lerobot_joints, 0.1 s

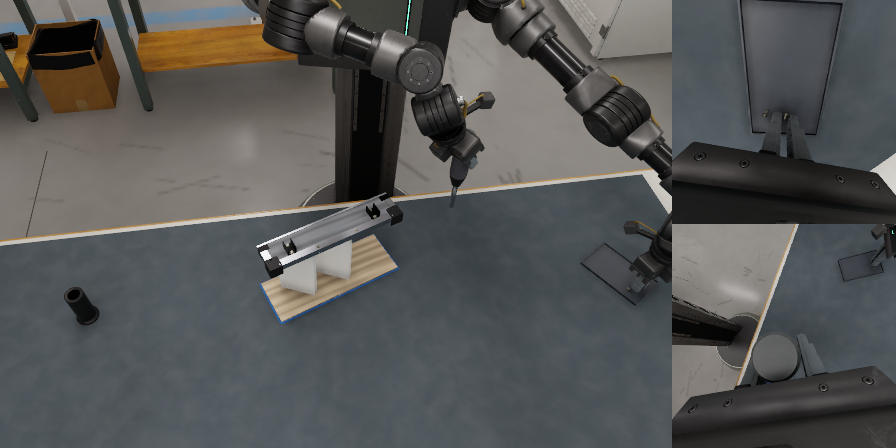R joints 110 -16 -104 67 -50 47 56, 435 208 296, -37 38 -85, 71 71 1, 37. L joints 54 46 -1 18 -73 -63 66, 516 658 15, 0 0 -100, -56 83 0, 9. Torso joints 722. Base. Camera 1267 30 1099, -62 -6 -78, -10 99 1
{"right_j1.pos": 109.8, "right_j2.pos": -16.1, "right_j3.pos": -104.4, "right_j4.pos": 67.5, "right_j5.pos": -49.5, "right_j6.pos": 46.7, "right_j7.pos": 56.5, "right_grip.pos": 34, "left_j1.pos": 54.0, "left_j2.pos": 45.7, "left_j3.pos": -1.1, "left_j4.pos": 18.3, "left_j5.pos": -72.7, "left_j6.pos": -62.7, "left_j7.pos": 65.6, "left_grip.pos": 8, "t1.pos": 722.1, "forward.pos": 0.0, "left.pos": 0.0, "turn_left.pos": 0.0}

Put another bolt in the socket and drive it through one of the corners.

{"right_j1.pos": 109.9, "right_j2.pos": -16.3, "right_j3.pos": -104.5, "right_j4.pos": 67.1, "right_j5.pos": -49.5, "right_j6.pos": 47.0, "right_j7.pos": 56.4, "right_grip.pos": 25, "left_j1.pos": 53.3, "left_j2.pos": 45.7, "left_j3.pos": -1.1, "left_j4.pos": 18.6, "left_j5.pos": -72.4, "left_j6.pos": -62.2, "left_j7.pos": 65.5, "left_grip.pos": 11, "t1.pos": 721.9, "forward.pos": 0.0, "left.pos": 0.0, "turn_left.pos": 0.0}
